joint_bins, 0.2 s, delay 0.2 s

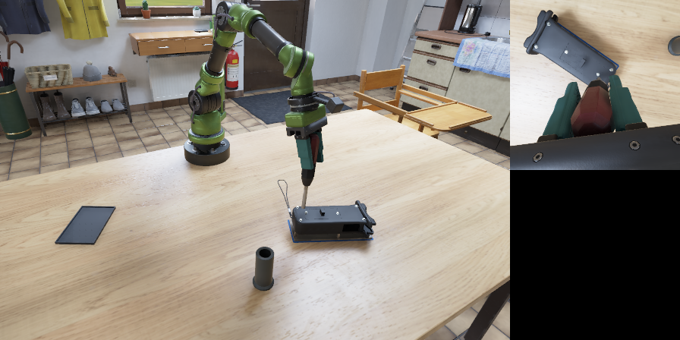R joints 28 24 -15 83 -6 68 140, 410 -311 219, 27 -12 -96, -43 -90 0, 34. Camera 453 -982 584, -22 83 -52, 96 28 3

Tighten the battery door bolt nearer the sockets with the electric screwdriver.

128 131 128 125 129 128 128 1
